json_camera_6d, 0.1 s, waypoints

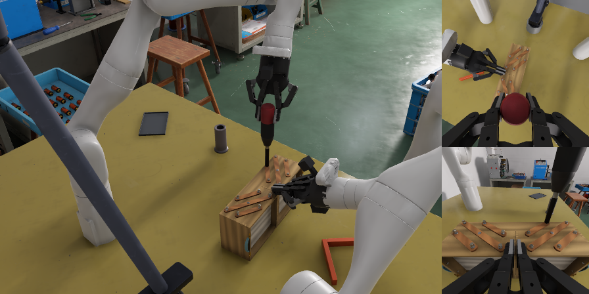R 156 109 1188, -75 0 66, 57 -51 64, 4. L 121 -88 1185, -12 98 14, -95 -16 28, 35. Camera 945, -4 -80 -60
{"right": {"position": [0.156, 0.109, 1.188], "rotation": [-0.340, -0.859, -0.382, 0.568, -0.511, 0.645], "gripper": 0.004}, "left": {"position": [0.121, -0.088, 1.185], "rotation": [-0.301, 0.101, -0.948, -0.946, -0.158, 0.283], "gripper": 0.035}}

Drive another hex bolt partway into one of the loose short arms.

{"right": {"position": [0.156, 0.113, 1.190], "rotation": [-0.354, -0.857, -0.374, 0.563, -0.515, 0.647], "gripper": 0.007}, "left": {"position": [0.121, -0.088, 1.185], "rotation": [-0.295, 0.102, -0.950, -0.948, -0.154, 0.278], "gripper": 0.021}}
